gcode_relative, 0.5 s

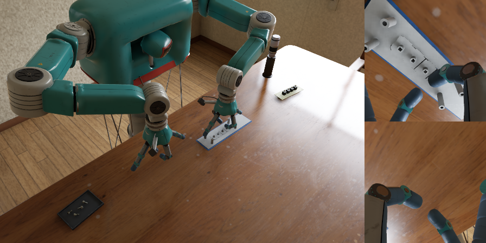R 432 -260 119, 0 0 -100, -100 6 0, 14, tips 0 -14 111, 93 0 111, 0 14 111, -96 0 108. L 434 55 39, 0 0 -100, -100 6 0, 15, tips 0 14 111, 96 0 109, 0 -14 111, -94 0 110. Base. Camera 917 -643 816, -52 52 -67, 70 71 1

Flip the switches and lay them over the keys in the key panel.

T1 G91 G1 X0.0 Y0.0 Z0.5 A0.0 B0.0 C0.0 S14.7
T2 G91 G1 X3.1 Y25.8 Z22.1 A0.0 B0.1 C8.3 S45.9
T2 M100 (thumb) 0.0 16.5 1.0
T2 M100 (middle) 0.0 -15.4 0.0
